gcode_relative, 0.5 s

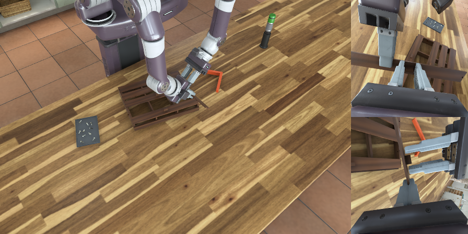R 409 -12 159, 0 71 -71, 0 71 71, 4. L 351 3 170, 0 -71 -71, -100 -1 1, 27. Base. Camera 1016 -581 1022, -49 40 -77, 62 79 1

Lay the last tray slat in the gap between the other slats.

T1 G91 G1 X0.1 Y-0.3 Z0.1 A0.0 B0.0 C0.0 S17.7
T2 G91 G1 X0.1 Y0.5 Z0.0 A-0.3 B-0.1 C-0.1 S0.0
